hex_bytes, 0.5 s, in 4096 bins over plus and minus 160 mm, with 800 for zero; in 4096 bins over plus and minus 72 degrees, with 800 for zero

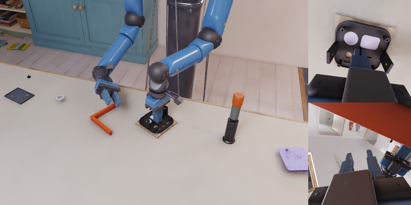R -162 714 897, 36 0 -93, 81 50 31, 32. L 15 778 870, -1 100 0, 66 0 75, 2. Base. Camera 807, 0 62 78, 100 0 0

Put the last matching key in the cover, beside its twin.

7D77F48007DF7F17BDA788008017E9800800800DE1800800800
